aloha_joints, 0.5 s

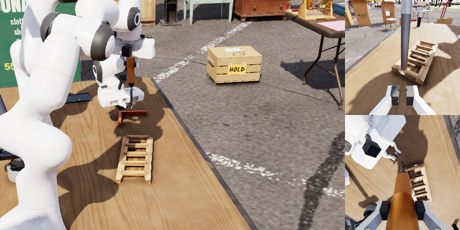R joints 40 31 22 78 -12 72 7, 456 228 322, 0 1 -100, 83 -56 -1, 34. L joints -16 20 1 150 88 81 12, 447 266 121, 25 -95 -16, -97 -26 2, 9. Camera 111 -1511 940, 26 86 -43, 96 -28 2
[-0.275, 0.345, 0.017, 2.616, 1.538, 1.412, 0.204, 0.12, 0.691, 0.544, 0.385, 1.366, -0.205, 1.259, 0.114, 0.43]

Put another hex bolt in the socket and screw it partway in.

[-0.323, 0.264, -0.125, 2.588, 1.275, 1.245, 0.468, 0.14, 0.588, 0.403, 0.384, 1.628, -0.161, 1.131, 0.039, 0.00]
